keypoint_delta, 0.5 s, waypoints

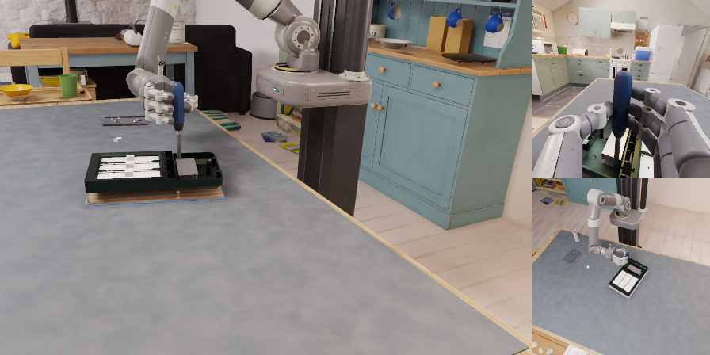R -209 308 1208, 48 4 -88, -88 -2 -48, 21, tips 0 -23 175, 30 22 177, 0 21 177, -30 20 178. Base. Camera 490, 2 37 93, 100 -5 0

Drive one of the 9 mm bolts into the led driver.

R500503500488500494514501508t500518493i500491497m500490496r500489496 B500500500
